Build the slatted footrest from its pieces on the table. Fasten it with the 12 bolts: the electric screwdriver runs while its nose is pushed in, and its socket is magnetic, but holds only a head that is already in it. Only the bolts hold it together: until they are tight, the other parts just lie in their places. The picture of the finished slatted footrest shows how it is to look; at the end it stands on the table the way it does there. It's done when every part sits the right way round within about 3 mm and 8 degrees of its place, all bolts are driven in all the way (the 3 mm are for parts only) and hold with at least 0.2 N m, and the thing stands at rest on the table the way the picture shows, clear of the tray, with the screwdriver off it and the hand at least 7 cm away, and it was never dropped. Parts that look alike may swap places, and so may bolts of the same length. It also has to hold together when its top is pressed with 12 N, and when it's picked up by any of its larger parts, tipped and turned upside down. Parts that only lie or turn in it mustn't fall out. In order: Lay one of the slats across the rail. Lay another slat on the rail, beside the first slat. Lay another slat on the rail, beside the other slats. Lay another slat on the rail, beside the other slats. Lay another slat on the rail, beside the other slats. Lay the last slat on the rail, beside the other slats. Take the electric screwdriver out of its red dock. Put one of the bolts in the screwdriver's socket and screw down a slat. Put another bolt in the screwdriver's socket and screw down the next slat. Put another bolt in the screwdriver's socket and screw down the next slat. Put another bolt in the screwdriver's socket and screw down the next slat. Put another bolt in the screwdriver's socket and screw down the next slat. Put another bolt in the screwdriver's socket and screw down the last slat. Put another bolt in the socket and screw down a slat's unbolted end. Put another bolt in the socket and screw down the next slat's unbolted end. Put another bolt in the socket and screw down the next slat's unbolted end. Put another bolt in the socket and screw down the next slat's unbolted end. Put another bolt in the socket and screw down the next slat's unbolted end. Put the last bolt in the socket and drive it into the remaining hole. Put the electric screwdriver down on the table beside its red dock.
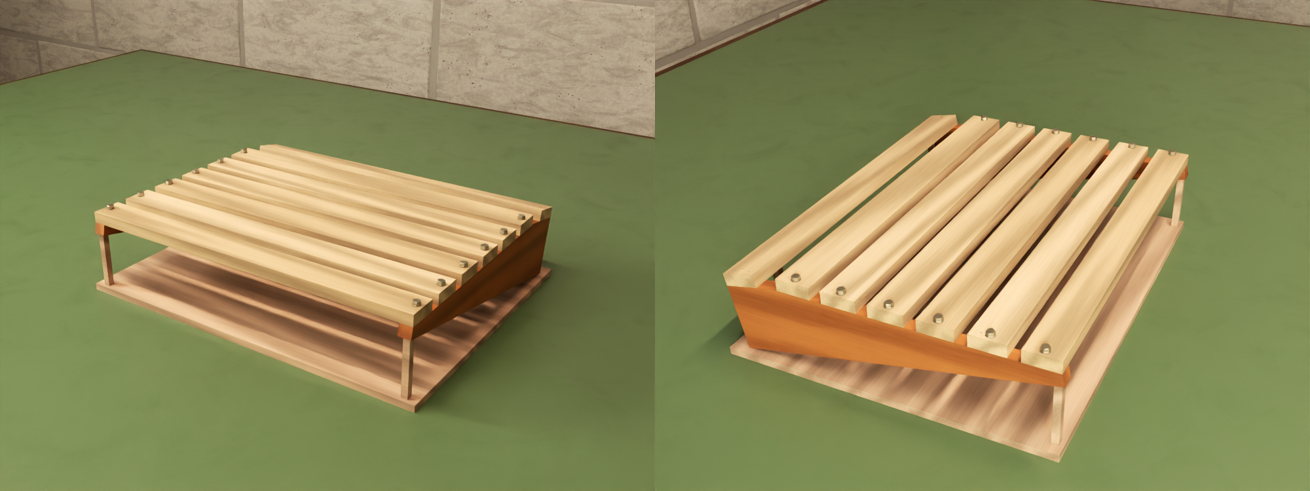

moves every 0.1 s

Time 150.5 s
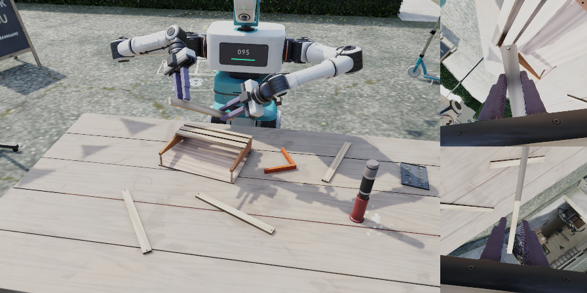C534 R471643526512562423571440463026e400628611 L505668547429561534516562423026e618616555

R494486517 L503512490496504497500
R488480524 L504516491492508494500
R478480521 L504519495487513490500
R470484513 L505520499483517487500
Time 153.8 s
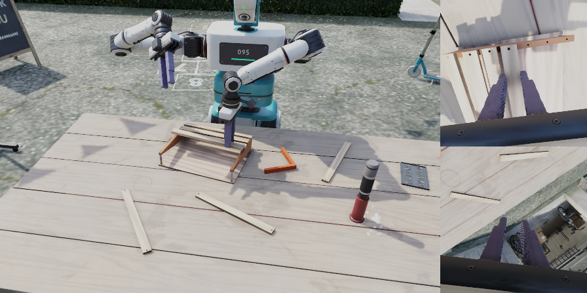C534 R458633535512562423571440463026e395626627 L512699542496600500466499406026e580602555

L501507500
L500505500
hold
hold
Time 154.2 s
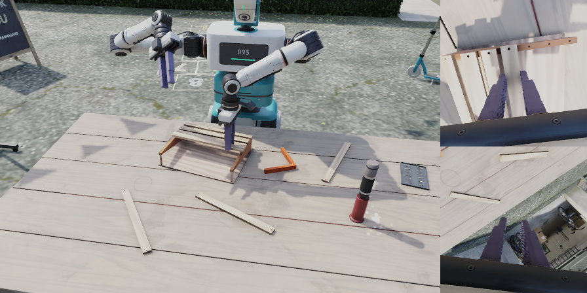C534 R458633535512562423571440463026e395626627 L512701542497600500466499406026e579603555

hold
hold
hold
L500500500500500500515
L500500500500500500510
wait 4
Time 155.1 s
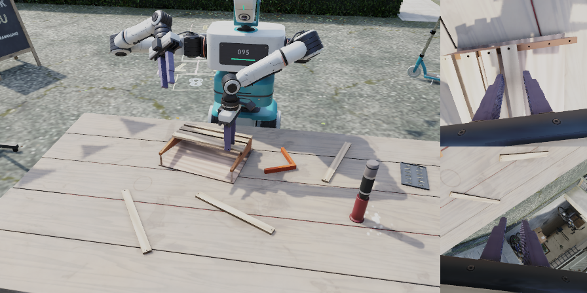C534 R458633535512562423571440463026e395626627 L512701542497600500466499406036e579603555

L501500500500500500507
L503497499
L505493498
L514494495
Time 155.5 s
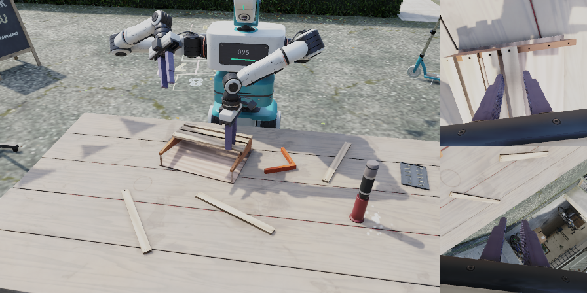C534 R458633535513562423571440463026e395627627 L514699542497600500466499406037e580602555

L525497490
L532499487
L533500488
L526501491
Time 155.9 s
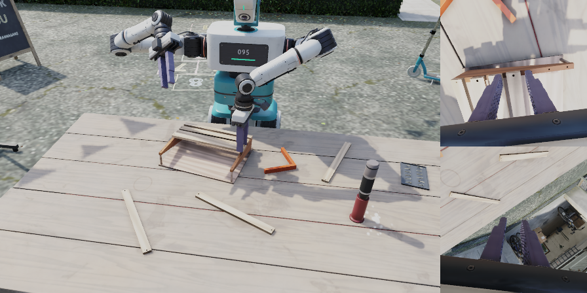C534 R458633535513562422571440463026e395627627 L526699537497600500466499406043e592601555

L517501493
L509504496500500500500
L504508499500500500465
L501512500
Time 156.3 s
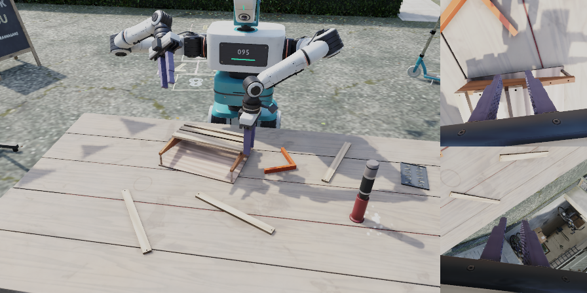C534 R458633535513562423571440463026e395627627 L531700535496600500466499406043e596602555

L499514500
L498510500
L497505501
L496501501
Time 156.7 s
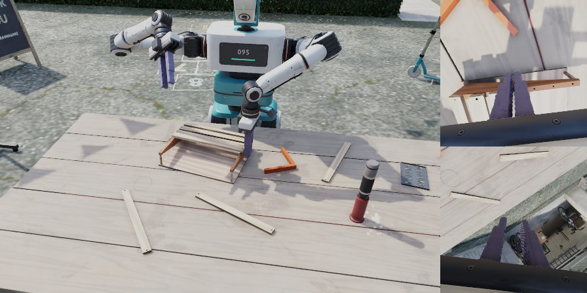C534 R458633535512562423571440463026e395626627 L530704535497600500466499406005e594604554

L496500501
L497500501
L498500501
L498500501
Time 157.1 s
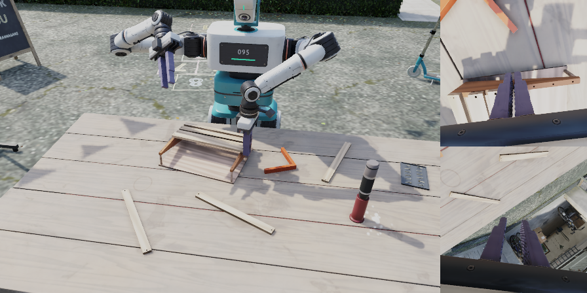C534 R458633535512562423571440463026e395626627 L529705536497600500466499406005e593604554

L497500502
hold
L496500502
hold
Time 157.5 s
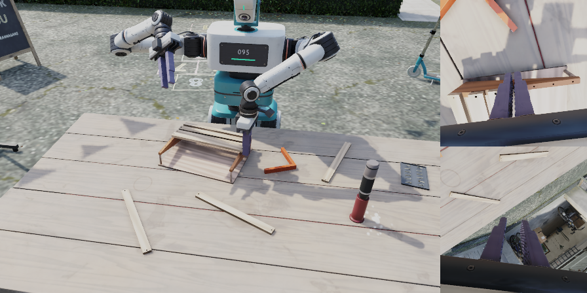C534 R458633535512562423571440463026e395626627 L529705536497600500466499406005e593604554

hold
L500500500
L502499500500500500531
L504494499
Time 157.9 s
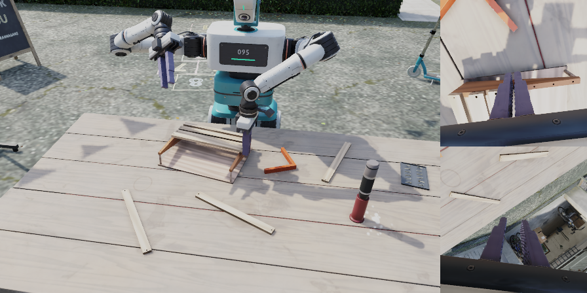C534 R458633535512562423571440463026e395627627 L529704536497600500466499406005e593604554

L504488498
L502489498
L500495500
L500499500
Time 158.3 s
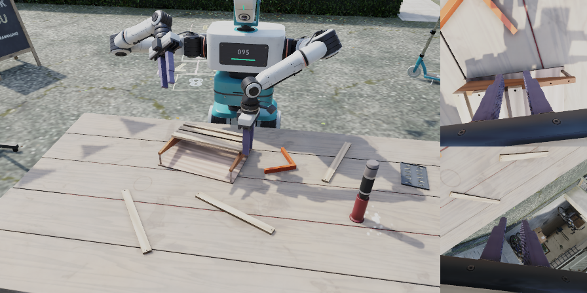C534 R458633535512562423571440463026e395627627 L530701535497600500466499406036e595602555

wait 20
L498498501500500500505
L495495502
L487494505501500501500
L476496509501500502500
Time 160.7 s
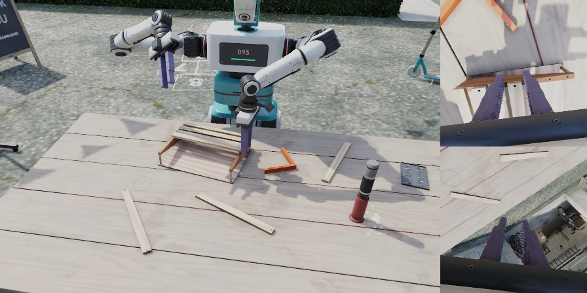C534 R458633535512562422571440463026e395626627 L527699536497600500466499406036e593601555

L466498513502500503505
L457499516502500505497
L452500518502500506500
L451499519502500506500
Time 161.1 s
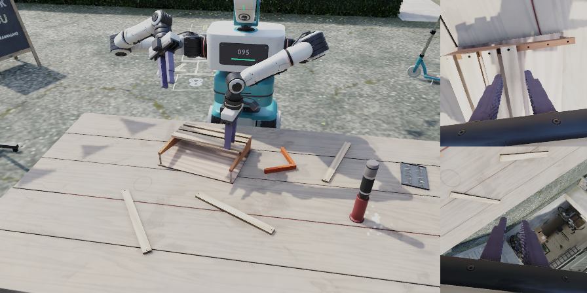C534 R458633535512562423571440463026e395626627 L509699543490599503466500406041e582604554

L451499519502500506500
L450499519502500506500
L450500520502500506500
L452500520502500506500
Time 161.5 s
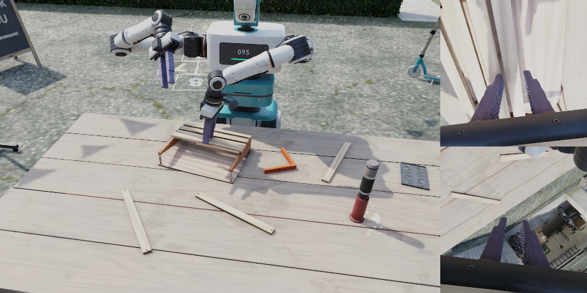C534 R458633535512562423571440463026e395626627 L488698551483598506466500406038e568608556

L454500519502500506500
L459501516501500506500
L467502512501500504503
L478504508
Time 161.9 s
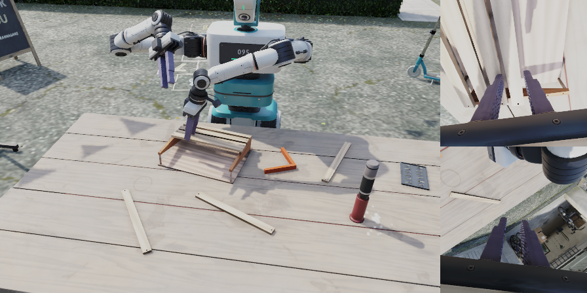C534 R458633535512562423571440463026e395626627 L470699558476597509466500406038e556612559

L488505504500500501500
L496503501500500501495
hold
hold
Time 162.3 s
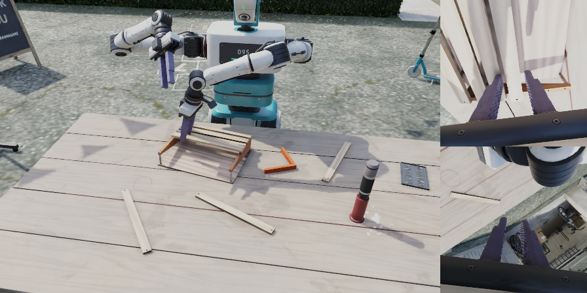C534 R458633535512562423571440463026e395626627 L467700559475596509466500406041e553614560

L500500500500500500505
hold
hold
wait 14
L500500498499500500500
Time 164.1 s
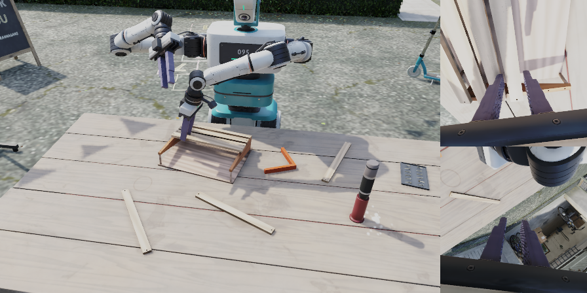C534 R458633535512562423571440463026e395626627 L467700559475596509466500406036e553614560

hold
L502500503
L504500508
L503500506
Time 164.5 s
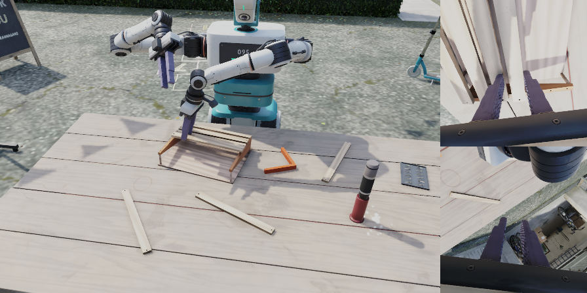C534 R458633535513562422571440463026e395627627 L468700561475596508466499406036e554613560

L501500501
L498500494
L496500489
L496500492
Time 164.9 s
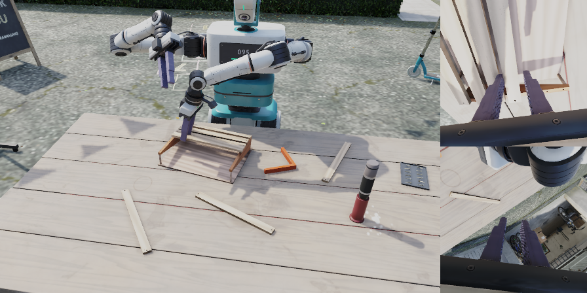C534 R458633535512562423571440463026e395627627 L467700558475596508466499406036e553614560

hold
L501500502
L502500504
hold
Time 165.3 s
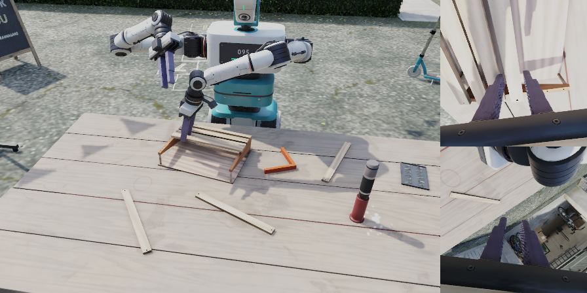C534 R458633535512562423571440463026e395626627 L467700559475596508466499406036e553614560

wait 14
L499501500
L499501500500500500479
hold
hold
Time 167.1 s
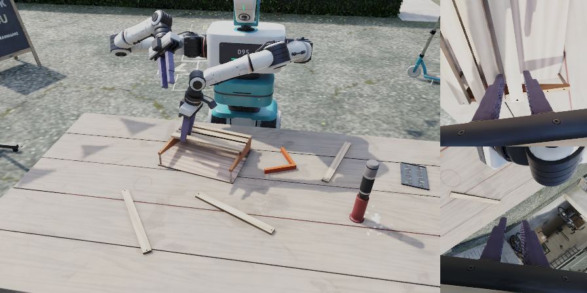C534 R458633535512562423571440463026e395626627 L467700559475596508466499406036e553614560

hold
hold
hold
L500499500502500500500
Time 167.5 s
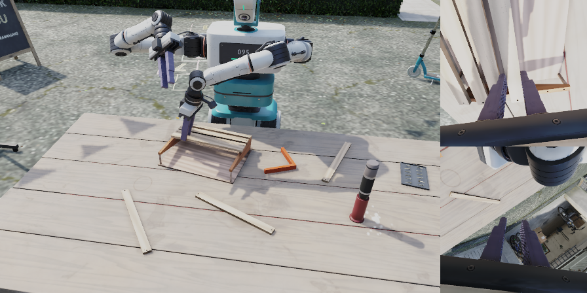C534 R458633535512562423571440463026e395627627 L467700559475596508466499406026e553614560

L500499499505500498500
L500499499506500498500
L499499500504500499500
L500499500498500501500
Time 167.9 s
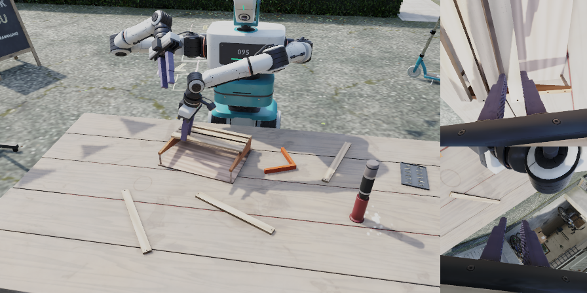C534 R458633535512562423571440463026e395626627 L467700558477596515466506406026e552617560

L500499501490500504500
L501499501487500505500
hold
L500500500501500499500
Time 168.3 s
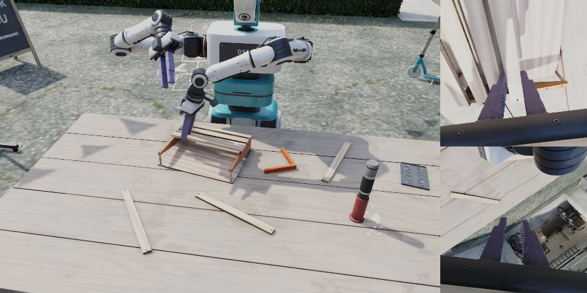C534 R458633535513562422571440463026e395627627 L467700559472596502466492406026e554610560

L500500498509500496500
L499500500510500496500
L500499501503500499500
L501499503497500501500
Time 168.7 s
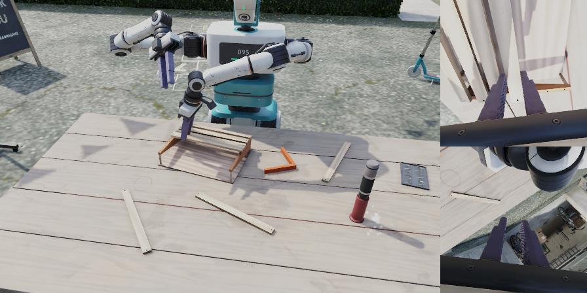C534 R458633535512562423571440463026e395627627 L467700559476596511466502406026e553615560

L501499502497500501500
L501500501
L500501500
L500501500
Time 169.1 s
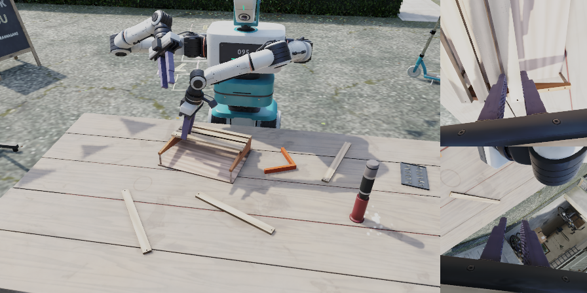C534 R458633535512562423571440463026e395627627 L467700559475596509466499406026e554613560

L500501500
L500501500500500500515
L500500500500500500510
L500500500
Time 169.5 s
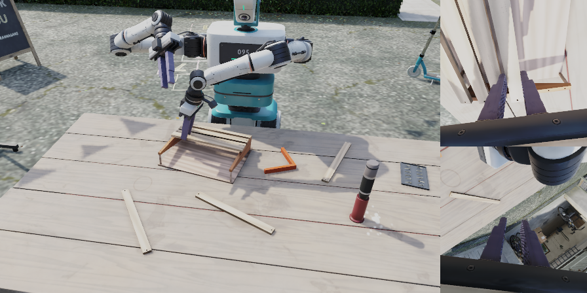C534 R458633535512562423571440463026e395627627 L467700559475596509466500406026e554613560

hold
hold
hold
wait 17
L500500499
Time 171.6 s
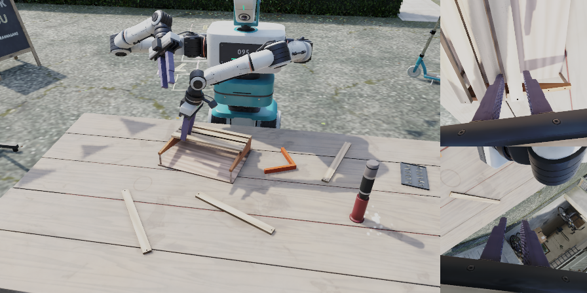C534 R458633535512562423571440463026e395627627 L467700559475596509466500406036e554613560

L499501497
L500502500
L503501507
L504500507
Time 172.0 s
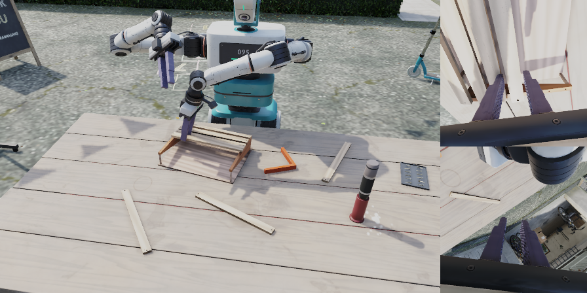C534 R458633535512562423571440463026e395627627 L467700559475596509466500406036e554613560

L502500503
L499500497
L496500490
L496500491
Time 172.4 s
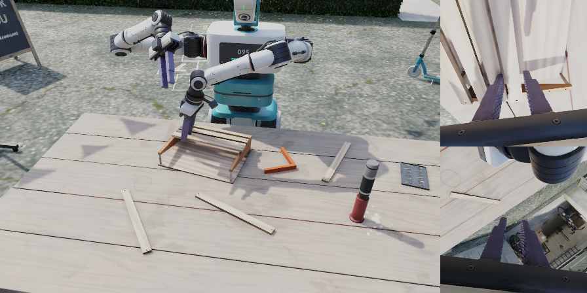C534 R458633535512562423571440463026e395627627 L467700559475596509466499406036e554614560

hold
L500500500
L501500503
L501500503
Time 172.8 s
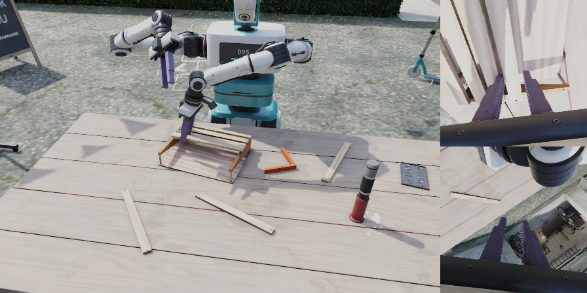C534 R458633535512562423571440463026e395626627 L467700559475596509466500406036e553614560

hold
hold
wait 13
L500499500500500500480
hold
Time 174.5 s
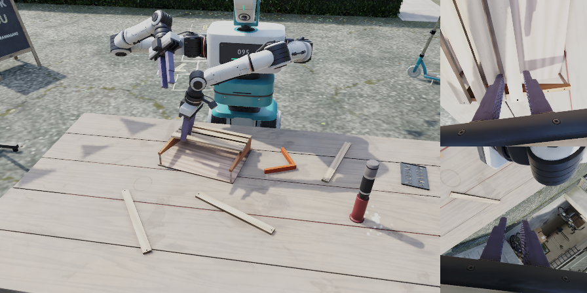C534 R458633535512562423571440463026e395627627 L467700559475596509466500406036e553614560

hold
hold
hold
hold
L500500499500500499500
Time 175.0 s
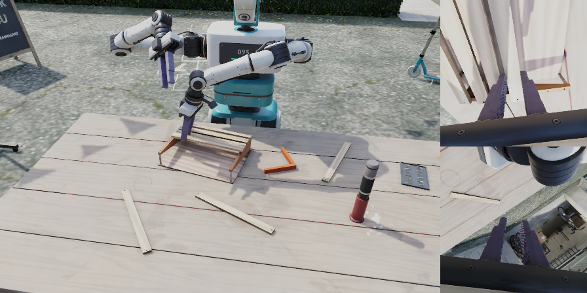C534 R458633535512562423571440463026e395627627 L467700559475596509466500406026e553614560

L500500499503500498500
L500499499506500497500
L500499499505500498500
L500499500500500500500
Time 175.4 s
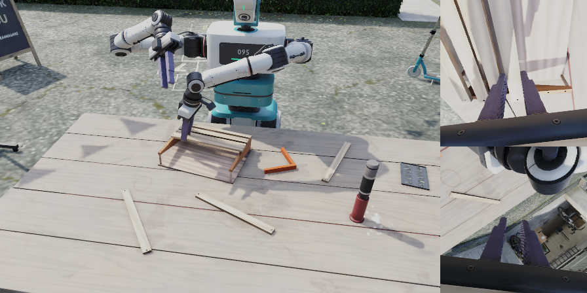C534 R458633535512562423571440463026e395627627 L467700558478596515466506406026e552617560

L500499501492500503500
L501499501487500505500
L501499502491500504500
L500499500498500501500
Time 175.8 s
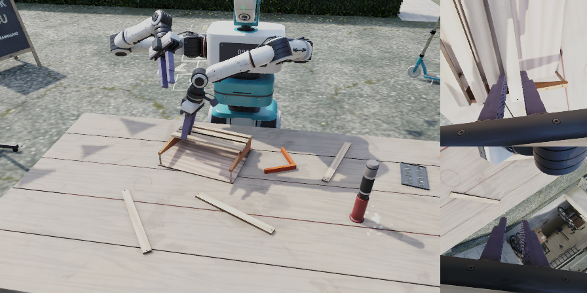C534 R458633536513562422571440463026e395627627 L467700559472596502466492406026e554610560

L500500498507500497500
L500500499511500495500
L500500501505500498500
L500500502498500501500
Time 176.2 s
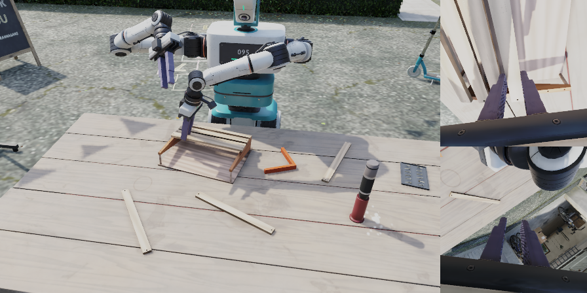C534 R458633535512562423571440463026e395627627 L467700559476596510466502406026e553615560

L501499502496500501500
hold
L500501501
L500501500
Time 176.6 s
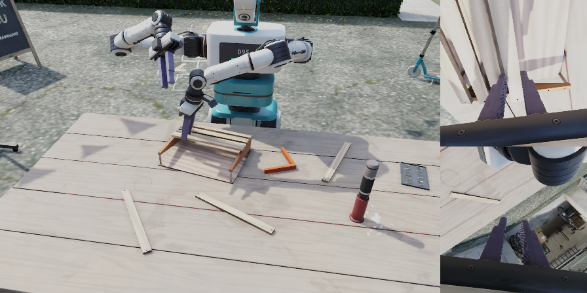C534 R458633535512562423571440463026e395627627 L467700559475597508466499406026e553613560

L500501500
L500501500500500500514
L500500500500500500510
hold
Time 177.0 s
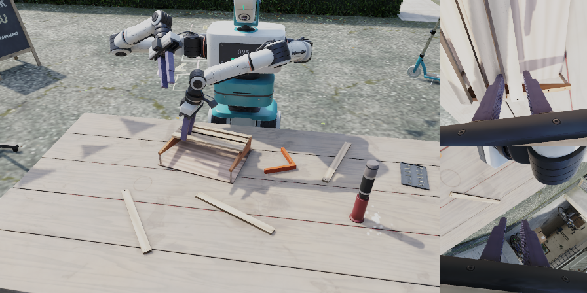C534 R458633535512562423571440463026e395626627 L467700559475597508466499406040e553613560

hold
hold
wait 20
L499501498
L499501498501500500500
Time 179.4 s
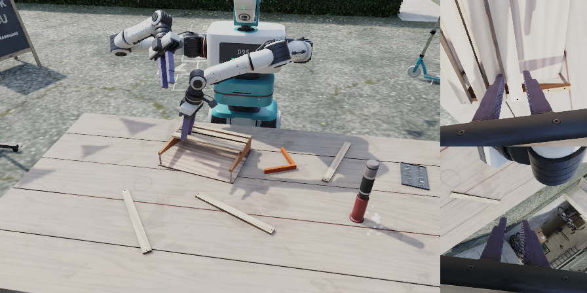C534 R458633535512562423571440463026e395626627 L467700559475597508466499406036e553613560

L501501503
L503501508
L502500506
L500500501
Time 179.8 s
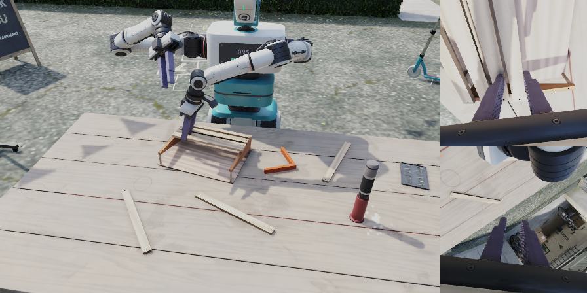C534 R458633535512562422571440463026e395626627 L468700561475596509466500406036e554613560

L498500494
L496500490
L497500492
hold
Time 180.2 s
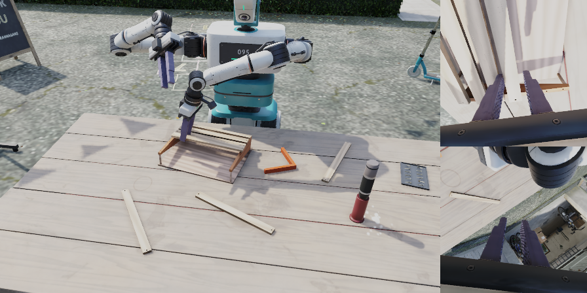C534 R458633535512562423571440463026e395626627 L467700558475596509466500406036e553614560

L501500501
L501500504
hold
hold
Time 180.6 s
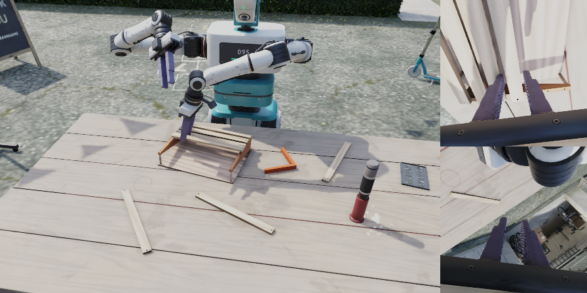C534 R458633535512562422571440463026e395626627 L467700559475596509466500406036e553614560

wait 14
L501500499500500500479
hold
hold
hold
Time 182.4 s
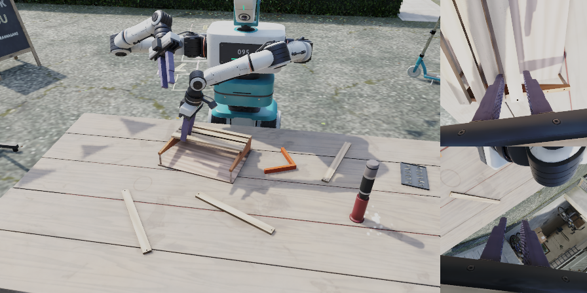C534 R458633535512562423571440463026e395627627 L467700559475596509466500406036e553614560

hold
hold
L499500500501500500500
L499499499505500498500
